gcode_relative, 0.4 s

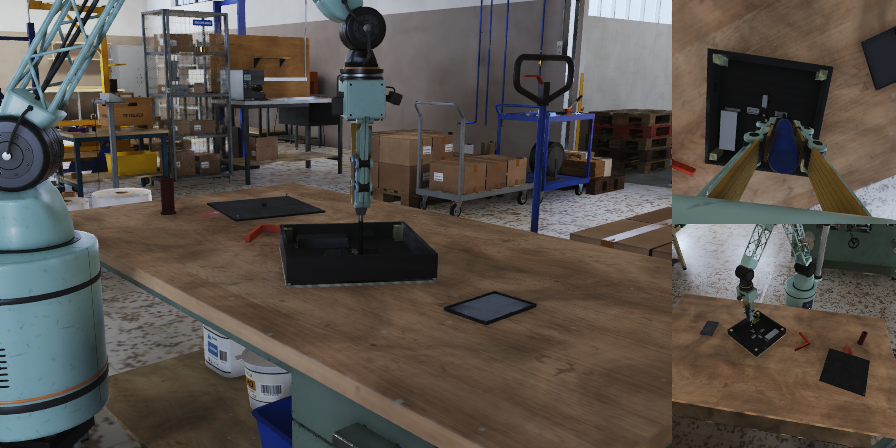R 250 -638 169, 1 0 -100, -96 -28 -1, 31. Base. Camera -1141 -808 419, 96 15 -22, 16 -99 0

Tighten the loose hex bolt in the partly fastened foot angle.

G91 G1 X0.1 Y0.0 Z-6.0 A0.0 B0.0 C0.0 S21.0
